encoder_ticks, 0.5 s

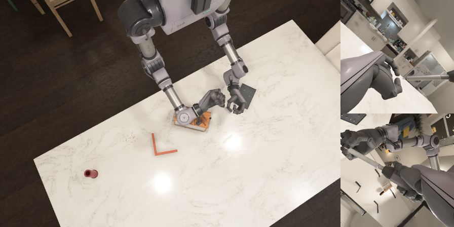R joints -5 -6 83 -82 90 -31, 395 20 361, 60 71 37, -73 68 -11, 0, tips 63 97 78, 21 35 79, 5 30 64, -10 29 62, -28 41 72. L joints -15 0 88 122 -31 -44, 430 60 193, 46 -88 -7, -88 -45 -11, 0, tips 16 -37 109, 22 -56 110, 5 -44 74, -11 -40 66, -27 -38 59. Torso joints 630. Base. Camera 572 -395 1358, -25 14 -96, 51 86 0
1993,1974,2988,1110,3069,1693,0,63,97,78,21,35,79,5,30,64,-10,29,62,-28,41,72,1875,2044,3047,3439,1692,1545,0,16,-37,109,22,-56,110,5,-44,74,-11,-40,66,-27,-38,59,630,0,0,2048

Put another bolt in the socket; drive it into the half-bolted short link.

1928,2050,3073,1128,2989,1790,0,65,95,80,21,35,75,5,31,60,-10,30,58,-28,42,70,1947,2062,3152,2874,1482,2051,0,16,-36,109,22,-57,110,5,-44,75,-12,-40,66,-27,-38,59,630,0,0,2048
